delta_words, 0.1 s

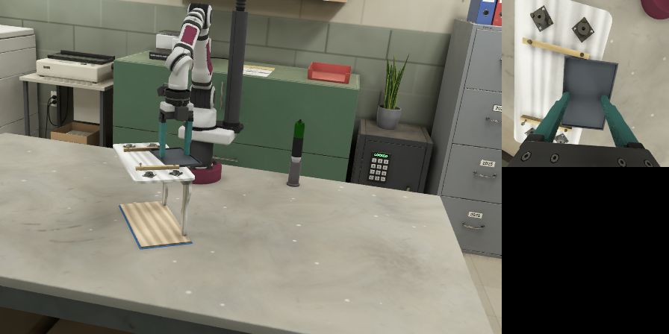R -169 460 1441, 0 100 0, 85 0 52, 61. Camera 669, 3 32 95, 100 -9 0

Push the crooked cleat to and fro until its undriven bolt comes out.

R up 11 tipaway 0
